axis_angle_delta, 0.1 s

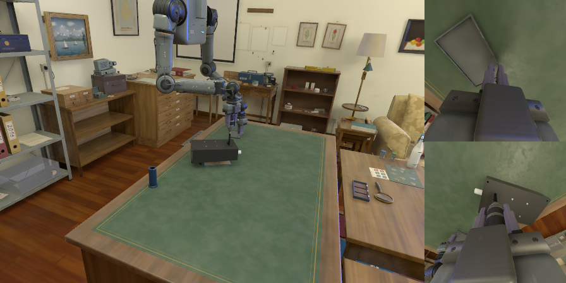R 355 -87 256, 3 -1 -100, -50 -86 0, 37. L 290 368 39, 3 5 -100, 86 -50 0, 10. Base. Camera 783 -1431 750, -34 85 -40, 92 39 5

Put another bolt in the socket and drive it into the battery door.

right position: 0.0 -0.1 -0.3; rotation: 0.14 -0.99 -0.04 0.3; gripper: 2.7
left position: 0.0 0.0 0.0; gripper: 1.0
